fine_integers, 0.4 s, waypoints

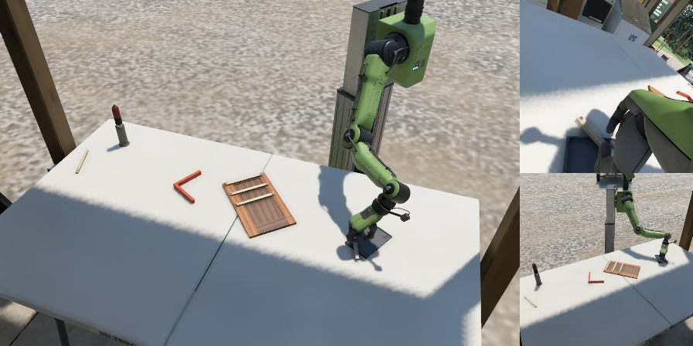R 439 -585 39, 1 0 -100, -40 -92 -1, 7, tips 17 31 107, 18 63 108, 7 43 74, -10 40 66. Base. Camera 1040 -1442 1197, -62 45 -65, 59 81 -1
43919,-58523,3908,-30712,6363,-75,741,1743,3075,10673,1791,6316,10828,651,4317,7431,-992,4037,6585,0,0,0

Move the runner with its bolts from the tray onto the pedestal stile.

40876,-58002,2718,-29712,10599,24,713,1743,3062,10675,1789,6321,10824,661,4327,7367,-990,4037,6594,0,0,0
